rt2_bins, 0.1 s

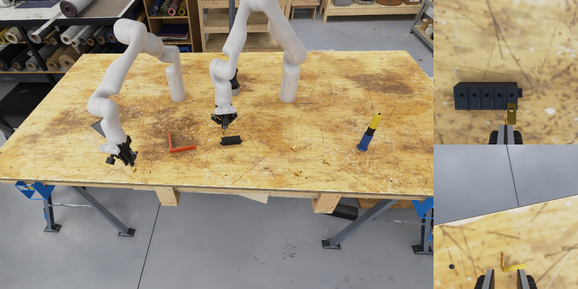R 650 -438 82, 0 0 -100, -21 -98 0, 22. L 435 -16 117, -5 -1 -100, 18 -98 0, 0. Camera 1360 70 965, -68 -10 -73, -8 99 -5

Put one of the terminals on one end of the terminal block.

0 128 128 128 128 128 128 189 128 128 125 127 129 128 255
